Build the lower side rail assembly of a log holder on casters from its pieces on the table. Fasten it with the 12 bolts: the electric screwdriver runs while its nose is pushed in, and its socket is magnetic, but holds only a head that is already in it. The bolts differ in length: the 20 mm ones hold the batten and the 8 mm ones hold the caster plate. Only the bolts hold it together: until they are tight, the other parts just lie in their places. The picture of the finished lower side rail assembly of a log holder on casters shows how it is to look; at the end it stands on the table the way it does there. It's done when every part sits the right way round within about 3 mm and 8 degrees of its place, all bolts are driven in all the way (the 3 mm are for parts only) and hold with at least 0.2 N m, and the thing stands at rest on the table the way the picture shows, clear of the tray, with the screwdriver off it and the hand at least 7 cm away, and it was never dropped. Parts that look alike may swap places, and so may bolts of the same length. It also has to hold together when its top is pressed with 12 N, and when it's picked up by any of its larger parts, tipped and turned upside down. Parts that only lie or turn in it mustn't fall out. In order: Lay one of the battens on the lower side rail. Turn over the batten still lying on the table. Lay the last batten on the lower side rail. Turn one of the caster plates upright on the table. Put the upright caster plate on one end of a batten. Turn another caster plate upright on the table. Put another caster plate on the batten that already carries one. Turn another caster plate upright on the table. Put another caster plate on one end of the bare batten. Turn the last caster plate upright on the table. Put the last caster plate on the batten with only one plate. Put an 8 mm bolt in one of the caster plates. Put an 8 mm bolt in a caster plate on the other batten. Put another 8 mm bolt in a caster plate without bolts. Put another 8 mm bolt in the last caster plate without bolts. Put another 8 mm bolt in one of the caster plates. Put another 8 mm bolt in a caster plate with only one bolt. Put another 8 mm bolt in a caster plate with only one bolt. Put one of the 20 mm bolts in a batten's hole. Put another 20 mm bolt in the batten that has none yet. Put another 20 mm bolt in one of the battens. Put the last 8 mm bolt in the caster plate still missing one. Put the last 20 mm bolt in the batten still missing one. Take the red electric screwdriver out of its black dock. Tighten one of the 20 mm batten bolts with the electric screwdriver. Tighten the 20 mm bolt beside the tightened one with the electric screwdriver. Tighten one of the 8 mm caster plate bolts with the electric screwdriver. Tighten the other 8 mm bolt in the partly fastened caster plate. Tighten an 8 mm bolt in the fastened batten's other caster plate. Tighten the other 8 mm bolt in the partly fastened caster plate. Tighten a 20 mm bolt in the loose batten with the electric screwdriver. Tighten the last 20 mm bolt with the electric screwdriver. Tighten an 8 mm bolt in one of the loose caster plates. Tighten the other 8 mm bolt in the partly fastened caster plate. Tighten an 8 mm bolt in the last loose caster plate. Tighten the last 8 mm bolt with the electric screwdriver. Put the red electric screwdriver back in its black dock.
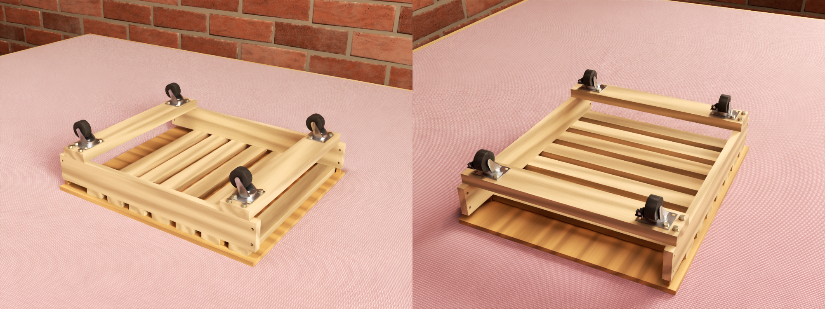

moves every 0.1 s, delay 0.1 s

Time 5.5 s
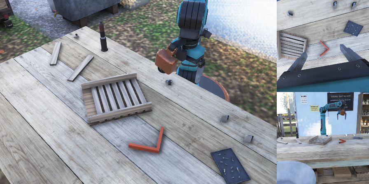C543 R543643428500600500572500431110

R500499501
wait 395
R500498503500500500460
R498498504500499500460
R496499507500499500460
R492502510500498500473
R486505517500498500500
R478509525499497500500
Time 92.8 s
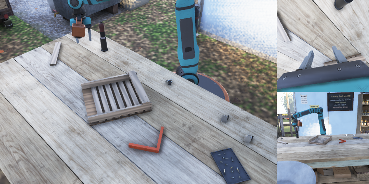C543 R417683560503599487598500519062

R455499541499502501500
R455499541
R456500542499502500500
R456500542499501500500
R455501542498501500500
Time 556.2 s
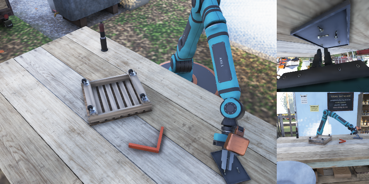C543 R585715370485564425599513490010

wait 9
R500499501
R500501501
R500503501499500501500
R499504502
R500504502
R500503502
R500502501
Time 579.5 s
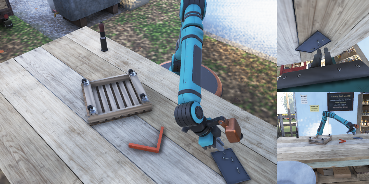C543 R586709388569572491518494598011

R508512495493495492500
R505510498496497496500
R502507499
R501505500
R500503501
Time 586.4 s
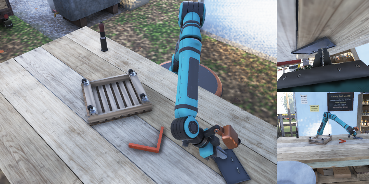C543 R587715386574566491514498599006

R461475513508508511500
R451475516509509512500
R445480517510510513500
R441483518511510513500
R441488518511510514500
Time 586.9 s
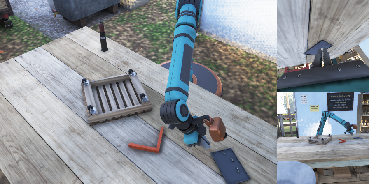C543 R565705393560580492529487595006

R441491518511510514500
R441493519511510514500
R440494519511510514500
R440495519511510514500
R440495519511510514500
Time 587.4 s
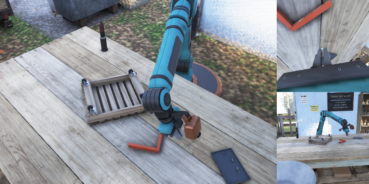C543 R538703401541591499547479586006

R440495519511510514500
R439496520511510514500
R440495519511510513500
R439494519510510514500
R440495519511510514500
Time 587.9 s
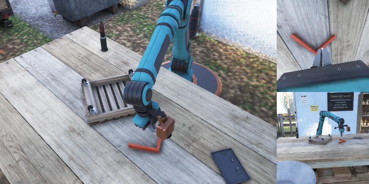C543 R510701410523597510565477573006

R440495519511510514500
R441495518511510514500
R441494518511510514500
R441494519511510514500
R440494519511510514500
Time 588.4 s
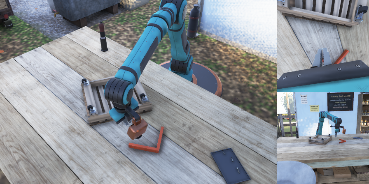C543 R483699418505597525580481557006

R440494519511510513500
R441492519511510513500
R444492517511510514500
R449492516511510514500
R459495514511509513500
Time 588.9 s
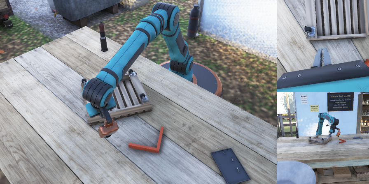C543 R457696426491591541591491540006

R469498513510508512500
R480502510508506510500
R488506508506504507500
R494508506503503504500
R497508505
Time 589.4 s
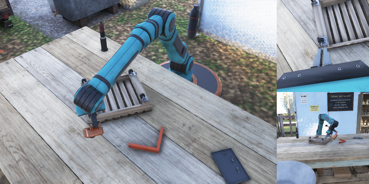C543 R448697431484584553595499530006

R499505504
R500503503
hold
R500500501
hold
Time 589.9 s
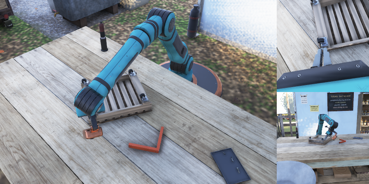C543 R447700431484583553595499530006

hold
R500499501
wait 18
R499499502
R499500504
R498501506
R499501506
R499501504
R500501502
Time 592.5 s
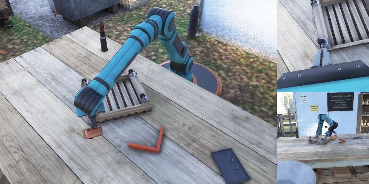C543 R447700433484583553595500530006

hold
R500500502
hold
hold
hold
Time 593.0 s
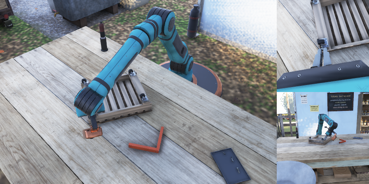C543 R447701433484583553595499530006

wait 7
R500499501
hold
R500500500
R500501501
R500501501
R501501501
R501501501
hold
R500500501
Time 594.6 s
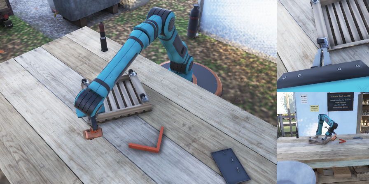C543 R447702433484583553595500530006

R500499501500500500500
hold
R500500501
hold
R500500501
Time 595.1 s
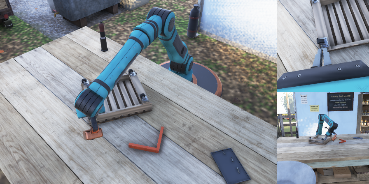C543 R447703433484583553595500530006

hold
hold
hold
hold
hold
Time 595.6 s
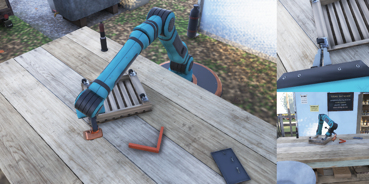C543 R447703433484583553595500530006

hold
hold
hold
hold
hold
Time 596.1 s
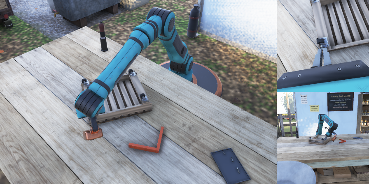C543 R447703433484583553595500530006

hold
R500500501
R500501501
R500502501
R500502502500500500504
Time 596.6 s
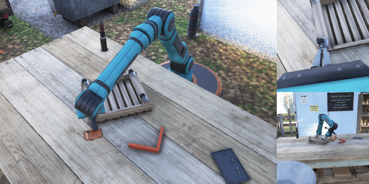C543 R447703433484583553595499530006

hold
hold
R500497500
R501496499
R501494498
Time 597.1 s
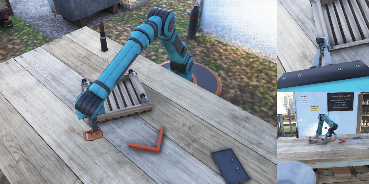C543 R447704433484583553595499530010

R501492497
R501490497
R502491497
R501493498
hold
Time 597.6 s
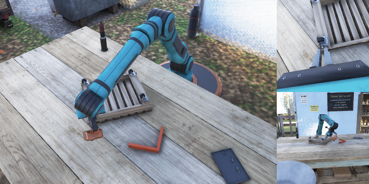C543 R447701431484583553595499530010

hold
hold
hold
hold
hold
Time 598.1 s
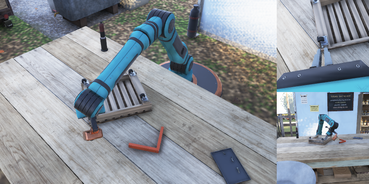C543 R447700431484583553595499530010

hold
hold
hold
hold
hold
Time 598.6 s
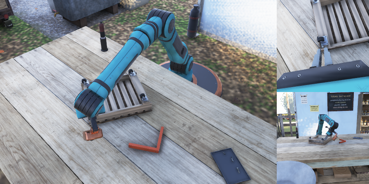C543 R447700431484583553595499530010

hold
hold
hold
hold
hold
